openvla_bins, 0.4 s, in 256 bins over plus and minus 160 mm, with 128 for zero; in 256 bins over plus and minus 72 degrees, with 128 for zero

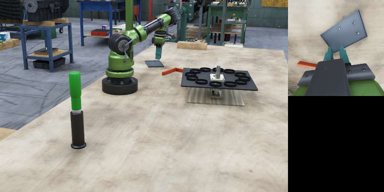R 86 -235 2021, -8 94 34, 21 -31 93, 24. Camera 504, 1 -94 -33

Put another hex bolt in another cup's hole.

100 137 158 129 94 116 65
